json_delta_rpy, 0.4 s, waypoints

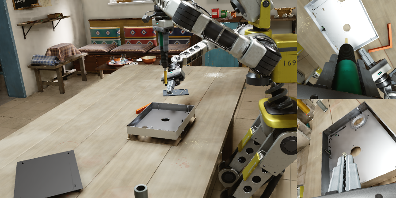R 421 -118 135, 11 89 -43, 89 -29 -36, 2. L 423 -20 365, 0 0 -100, 53 -85 0, 32. Base. Camera 238 1359 647, 18 -92 -34, -98 -16 -7

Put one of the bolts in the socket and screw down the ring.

{"right": {"position": {"x": -0.7, "y": 30.4, "z": 11.8}, "rotation": {"roll": 3.6, "pitch": -15.4, "yaw": 6.6}, "grip": 0.00}, "left": {"position": {"x": -0.3, "y": 0.8, "z": 1.3}, "rotation": {"roll": 0.2, "pitch": 0.1, "yaw": 0.4}, "grip": 0.00}, "base": {"forward": 0.1, "left": -0.2, "turn_left": 0.0}}
